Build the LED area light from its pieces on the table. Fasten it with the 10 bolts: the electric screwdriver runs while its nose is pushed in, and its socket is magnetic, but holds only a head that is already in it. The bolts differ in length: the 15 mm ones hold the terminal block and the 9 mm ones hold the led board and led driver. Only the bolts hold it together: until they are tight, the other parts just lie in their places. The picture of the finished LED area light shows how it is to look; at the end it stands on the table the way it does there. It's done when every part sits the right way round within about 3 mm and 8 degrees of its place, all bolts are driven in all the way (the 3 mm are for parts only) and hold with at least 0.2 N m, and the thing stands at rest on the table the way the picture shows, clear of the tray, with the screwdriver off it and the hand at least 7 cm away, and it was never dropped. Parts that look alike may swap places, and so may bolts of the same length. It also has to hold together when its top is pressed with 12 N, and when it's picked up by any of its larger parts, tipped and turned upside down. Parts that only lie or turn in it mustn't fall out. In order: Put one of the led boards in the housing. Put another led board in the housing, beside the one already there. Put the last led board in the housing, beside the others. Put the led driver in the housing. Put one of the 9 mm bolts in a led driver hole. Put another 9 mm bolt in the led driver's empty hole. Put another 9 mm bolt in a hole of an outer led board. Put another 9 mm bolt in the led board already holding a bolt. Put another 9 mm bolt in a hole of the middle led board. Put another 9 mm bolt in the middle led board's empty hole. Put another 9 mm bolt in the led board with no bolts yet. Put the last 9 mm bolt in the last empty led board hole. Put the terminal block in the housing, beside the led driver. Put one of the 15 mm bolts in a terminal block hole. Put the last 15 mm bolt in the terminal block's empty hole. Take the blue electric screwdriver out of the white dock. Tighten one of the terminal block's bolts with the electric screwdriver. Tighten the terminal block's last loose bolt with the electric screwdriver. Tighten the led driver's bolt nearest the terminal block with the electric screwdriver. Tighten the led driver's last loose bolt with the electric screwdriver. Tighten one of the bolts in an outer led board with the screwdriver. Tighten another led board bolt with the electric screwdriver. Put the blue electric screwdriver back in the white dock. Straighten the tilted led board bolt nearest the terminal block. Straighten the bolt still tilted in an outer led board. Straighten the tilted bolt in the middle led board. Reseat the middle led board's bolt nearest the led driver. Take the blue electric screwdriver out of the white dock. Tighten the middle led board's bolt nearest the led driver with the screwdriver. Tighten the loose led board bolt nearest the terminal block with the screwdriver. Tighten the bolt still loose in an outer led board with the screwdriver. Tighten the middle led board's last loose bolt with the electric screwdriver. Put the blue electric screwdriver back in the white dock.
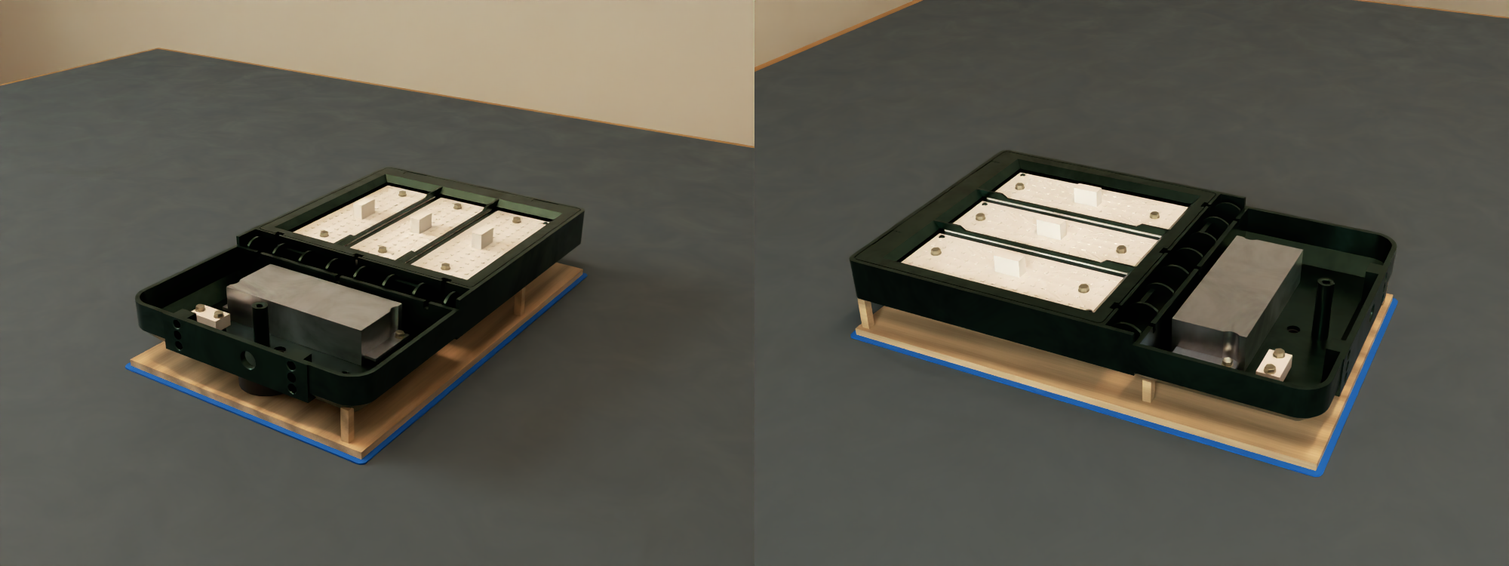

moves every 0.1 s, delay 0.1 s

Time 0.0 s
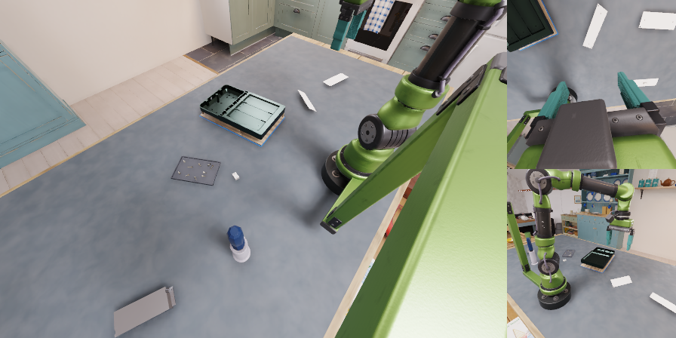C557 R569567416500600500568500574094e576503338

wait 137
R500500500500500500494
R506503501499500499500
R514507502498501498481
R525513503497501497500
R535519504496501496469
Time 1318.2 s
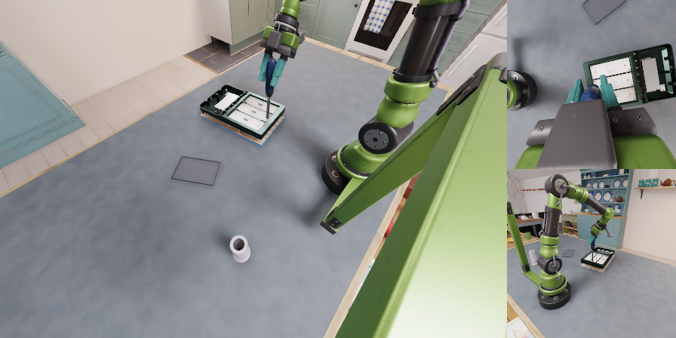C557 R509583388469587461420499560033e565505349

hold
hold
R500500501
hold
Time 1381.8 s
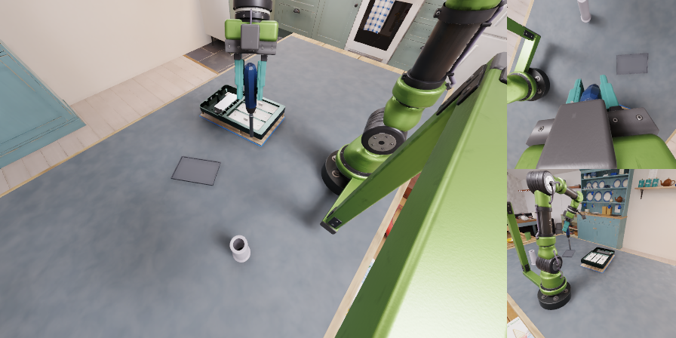C557 R495564341497591458400499506033e569503337

R496495451499487500500
R497495451499487499500
R498495450499487499500
R498496451499488500500
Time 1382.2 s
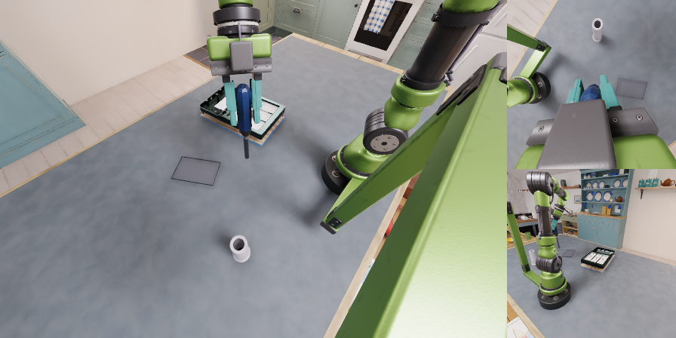C557 R493562319506590457401500486033e567503336

R498497452498488500500
R498497454498488500500
R498496454498488500500
R498496454498489500500
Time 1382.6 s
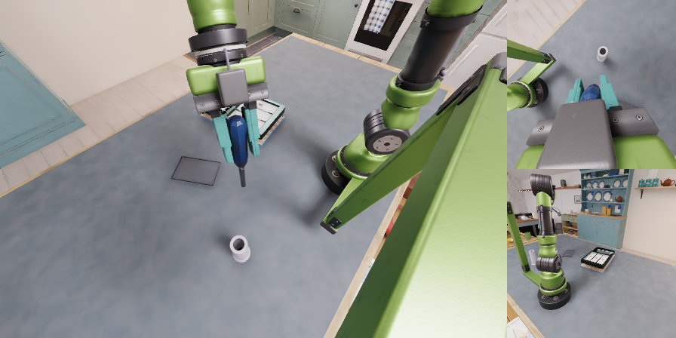C557 R492560299515589458405500468033e560504335

R498497455497489499500
R499499457497489499500
R499503463498491500500
R499507472498493500500
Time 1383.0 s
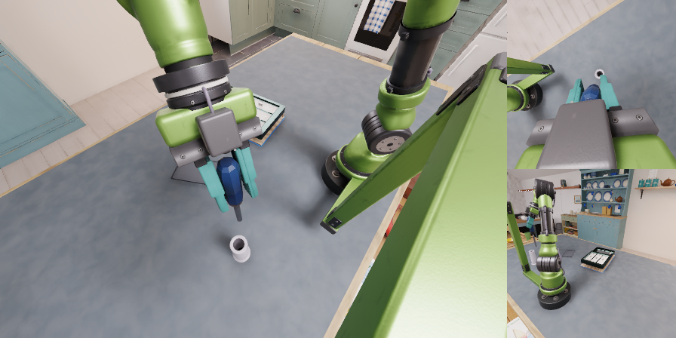C557 R491559279523588458412500452033e549508333

R499511486
R499513496499499500500
R500509500
hold
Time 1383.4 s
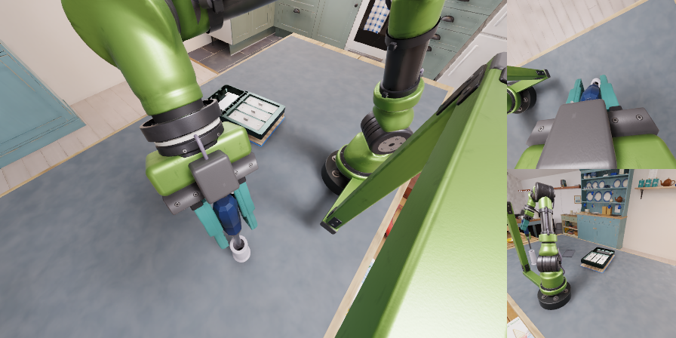C557 R491564271526587458416499446033e545510332

hold
hold
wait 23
R500503500
R501509500
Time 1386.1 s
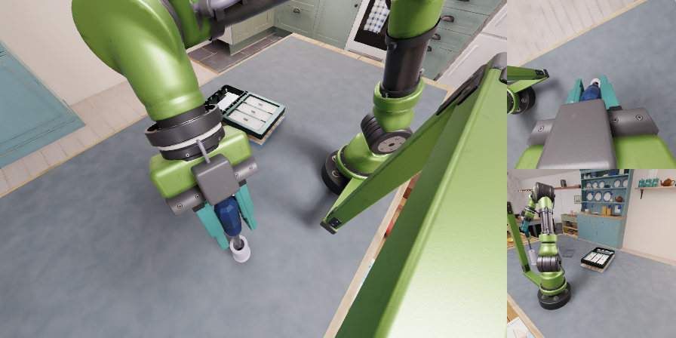C557 R491565272526587458416499447033e545510332

R501517499501500501500
R500523499
R499527500
R499532501
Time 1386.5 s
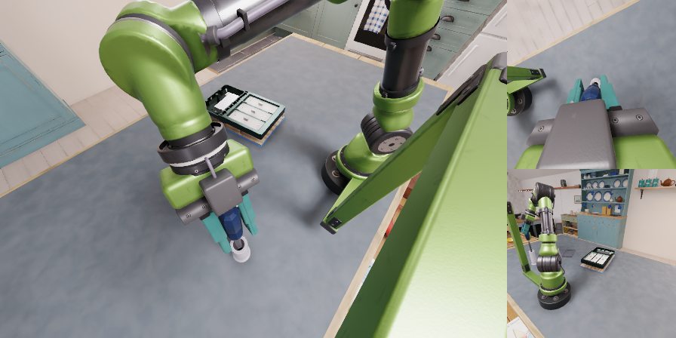C557 R491573271525587458416499446033e543510332

R499533501
R500532500
R500528500
R500523500
